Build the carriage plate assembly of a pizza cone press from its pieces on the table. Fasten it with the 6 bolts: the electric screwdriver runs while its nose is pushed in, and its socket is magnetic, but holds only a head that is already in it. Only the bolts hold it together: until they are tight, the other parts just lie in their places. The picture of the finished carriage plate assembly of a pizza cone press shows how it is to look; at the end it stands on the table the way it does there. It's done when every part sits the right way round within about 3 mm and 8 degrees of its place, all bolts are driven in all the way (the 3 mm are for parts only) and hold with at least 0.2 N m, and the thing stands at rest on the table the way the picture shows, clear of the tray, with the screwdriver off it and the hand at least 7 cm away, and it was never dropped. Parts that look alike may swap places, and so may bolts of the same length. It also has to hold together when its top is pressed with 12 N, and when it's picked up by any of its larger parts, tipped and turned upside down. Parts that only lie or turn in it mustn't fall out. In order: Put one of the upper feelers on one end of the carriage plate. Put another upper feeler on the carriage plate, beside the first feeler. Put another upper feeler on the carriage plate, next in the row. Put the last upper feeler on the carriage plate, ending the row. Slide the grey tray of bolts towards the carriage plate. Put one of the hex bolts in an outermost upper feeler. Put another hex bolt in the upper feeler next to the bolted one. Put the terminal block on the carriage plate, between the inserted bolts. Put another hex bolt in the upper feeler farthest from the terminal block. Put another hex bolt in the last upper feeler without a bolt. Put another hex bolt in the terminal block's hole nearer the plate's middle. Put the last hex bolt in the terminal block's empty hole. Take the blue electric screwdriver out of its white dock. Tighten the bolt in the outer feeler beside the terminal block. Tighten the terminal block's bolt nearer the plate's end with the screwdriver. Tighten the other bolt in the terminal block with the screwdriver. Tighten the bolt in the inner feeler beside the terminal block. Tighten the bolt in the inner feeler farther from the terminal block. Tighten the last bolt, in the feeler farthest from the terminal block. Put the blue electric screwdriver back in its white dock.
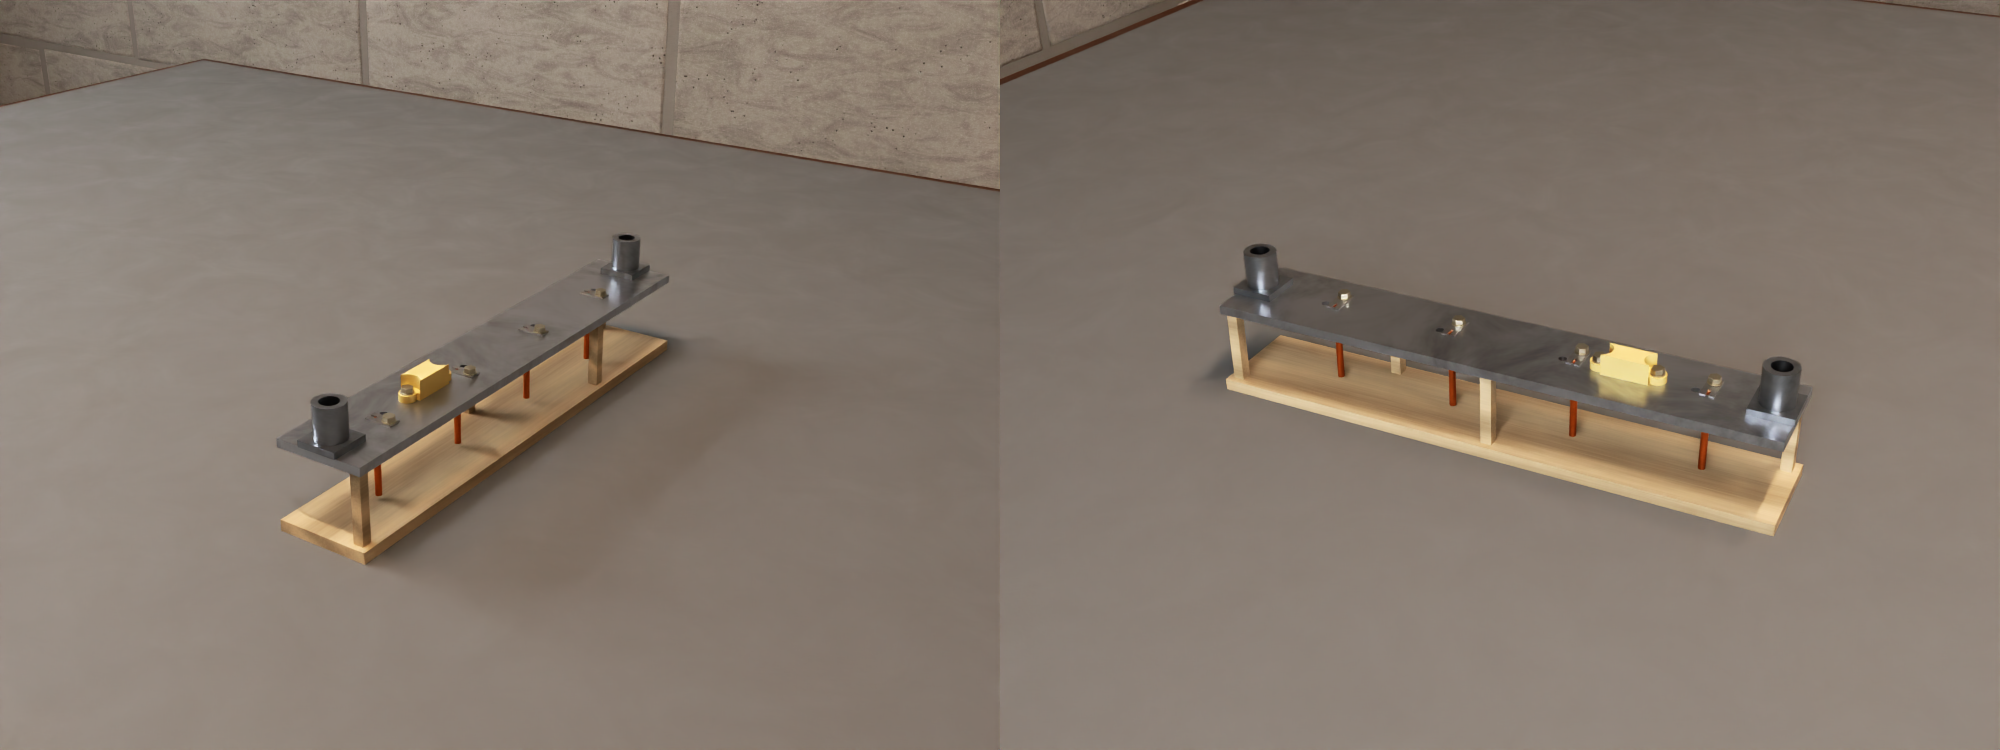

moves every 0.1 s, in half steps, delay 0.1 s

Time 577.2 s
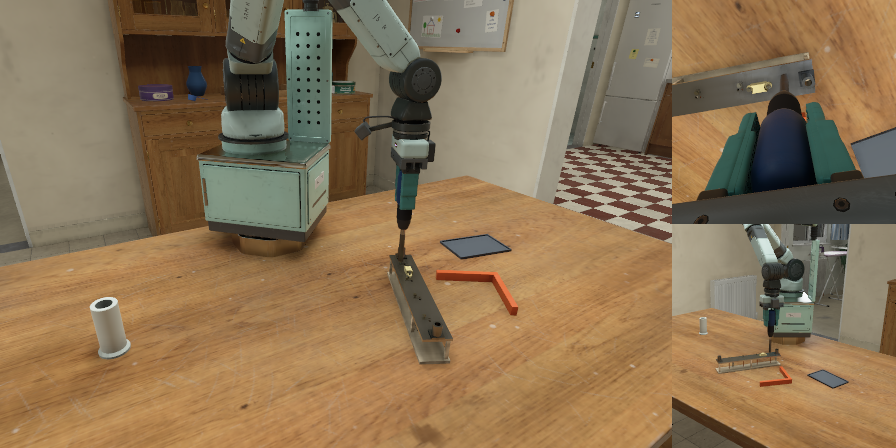C523 R536572445501600500493500600036e476458437

hold
R500502500
R502502501
R502504501
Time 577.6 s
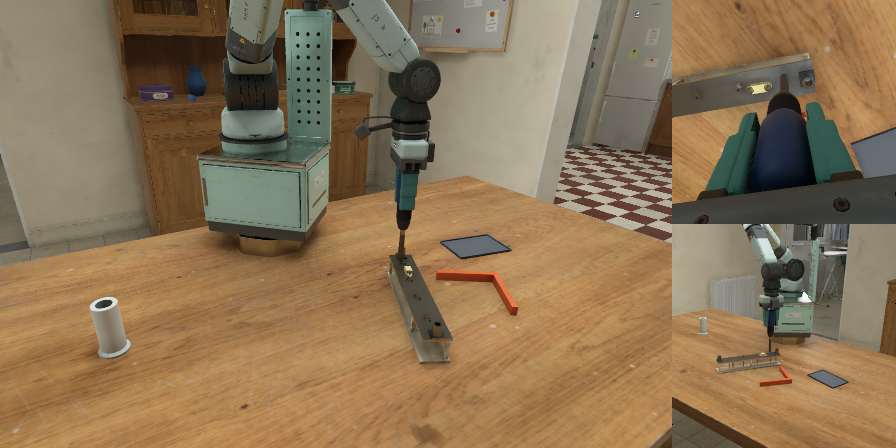C523 R536572445501600500493500600036e476458437

R502506501
R501508498
R501508498
hold
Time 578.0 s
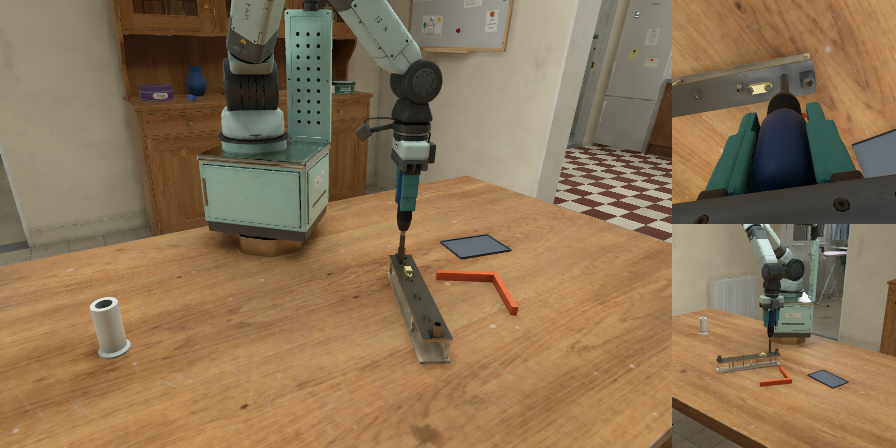C523 R536573445500600500493500600036e477459437

R500504500
hold
R500506500
hold
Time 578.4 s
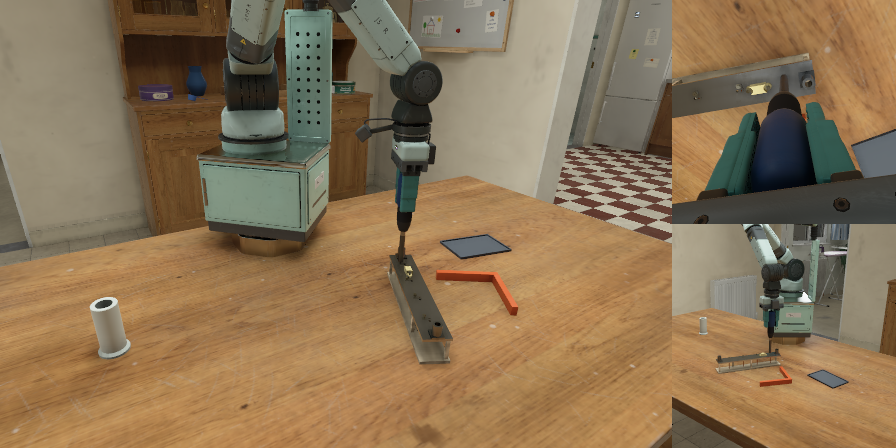C523 R536574445500600500493500600036e477459437

hold
hold
hold
hold
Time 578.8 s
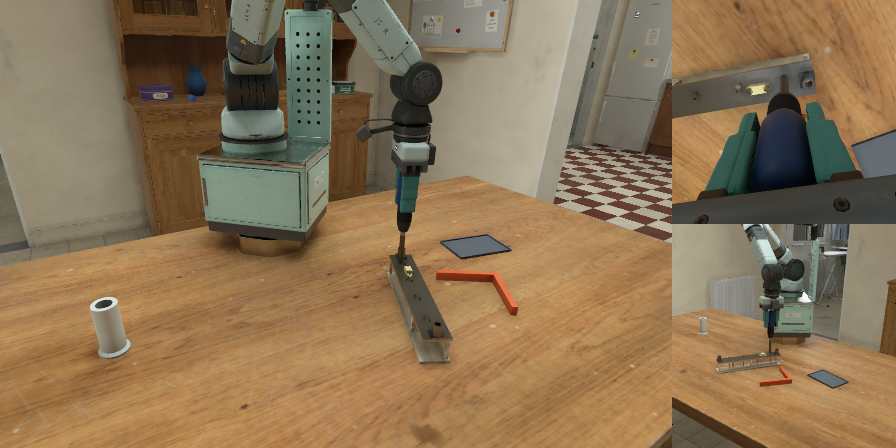C523 R536574445500600500493500600036e477459437

hold
R500504500
hold
hold
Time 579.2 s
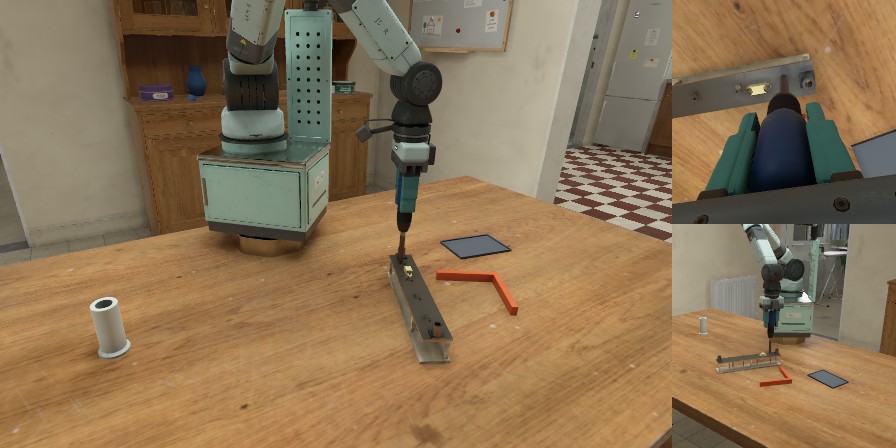C523 R536574445500600500493500600036e477459437

R500504500
hold
hold
R500506500
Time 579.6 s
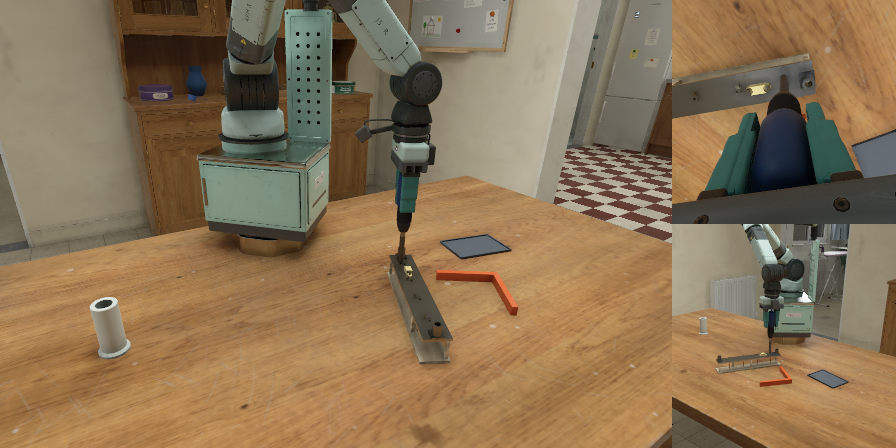C523 R536574445500600500493500600036e477459437

hold
hold
hold
hold
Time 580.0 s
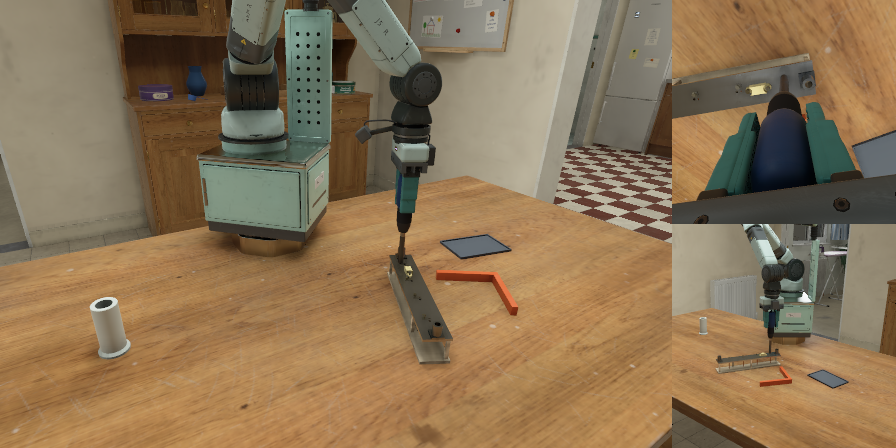C523 R536574445500600500493500600036e478459437

hold
hold
hold
R500506500
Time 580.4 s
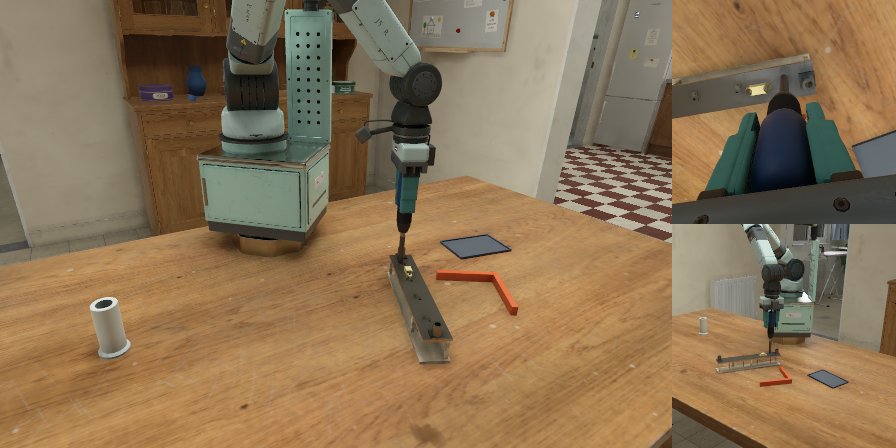C523 R536574445500600500493500600036e478459437

hold
hold
hold
hold
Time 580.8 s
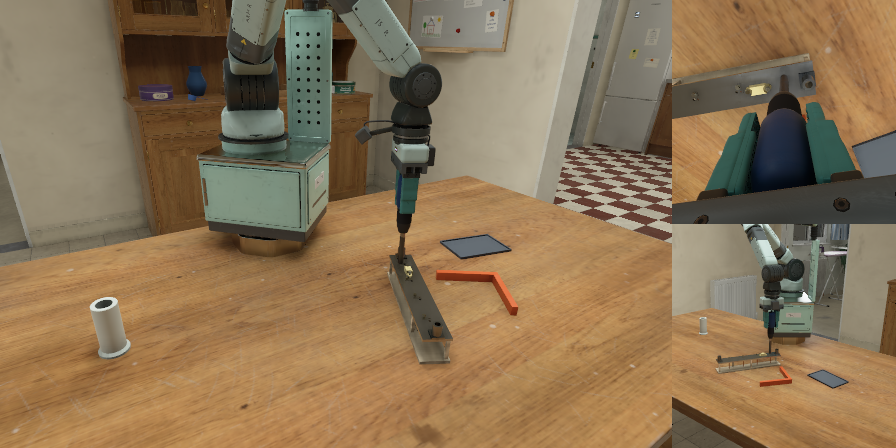C523 R536574445500600500493500600036e478459437

hold
hold
hold
R500506500
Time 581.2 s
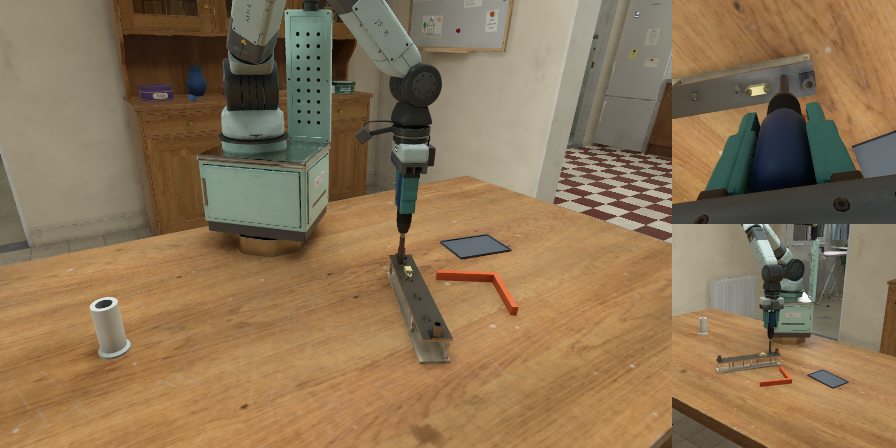C523 R536574445500600500493500600036e478459437

hold
hold
hold
hold
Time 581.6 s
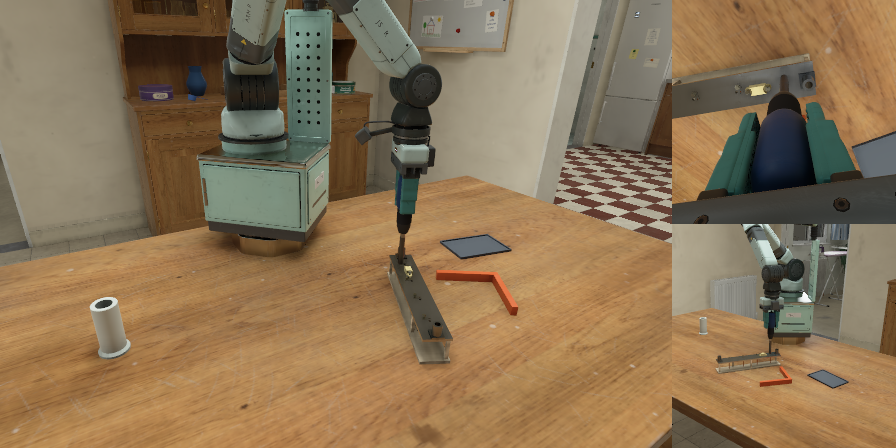C523 R536575445500600500493500600036e478459437

hold
hold
hold
hold
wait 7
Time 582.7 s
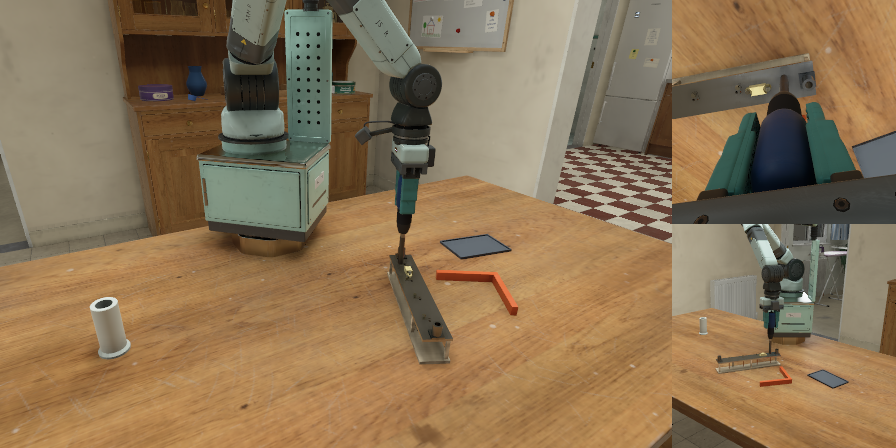C523 R536575445500600500493500600036e478459437

hold
hold
hold
hold
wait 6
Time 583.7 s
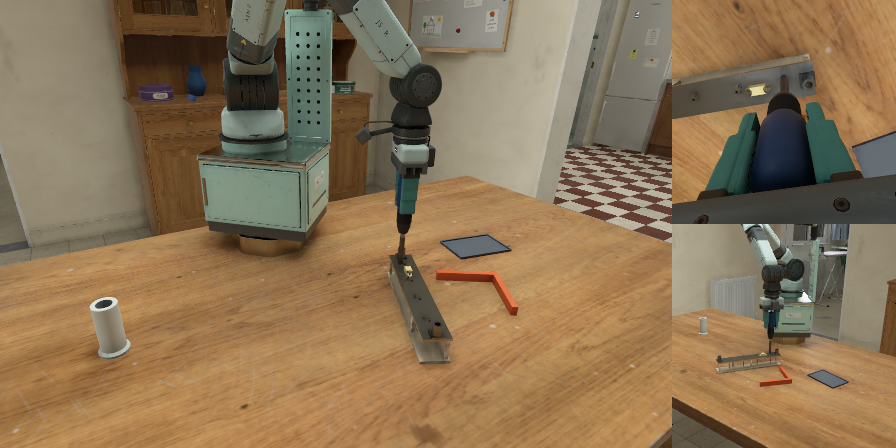C523 R536575445500600500493500600036e478459437

hold
hold
hold
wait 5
R500502500500496500500
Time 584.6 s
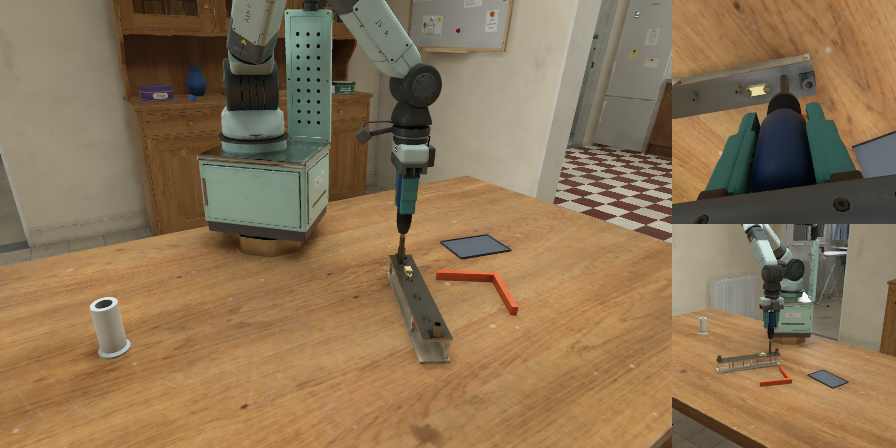C523 R536575445500600500493500600036e478459437

R500500500500492500500
R500498500500492500500
R500498500
R500496500
